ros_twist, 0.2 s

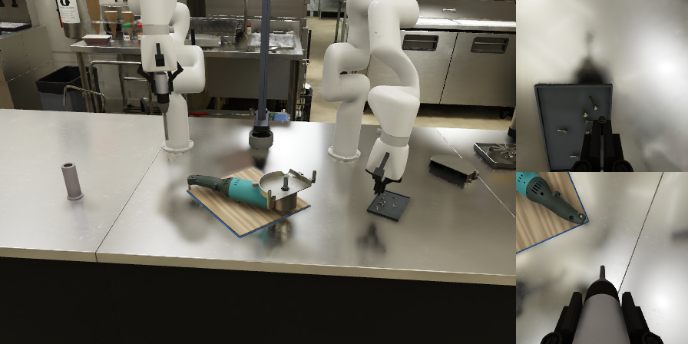R 299 -300 315, 17 6 -98, 31 -95 -1, 37. L 436 376 77, 0 -8 -100, -47 -88 7, 2. Camera 1468 48 674, -88 -3 -48, -5 100 3

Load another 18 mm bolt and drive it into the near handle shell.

right_twist: {linear: {x: 0.000, y: 0.000, z: 0.000}, angular: {x: 0.00, y: 0.00, z: 0.00}}
right_gripper: {position: 0.000}
left_twist: {linear: {x: -0.042, y: -0.183, z: 0.105}, angular: {x: -0.40, y: 0.00, z: -0.22}}
left_gripper: {position: 0.000}
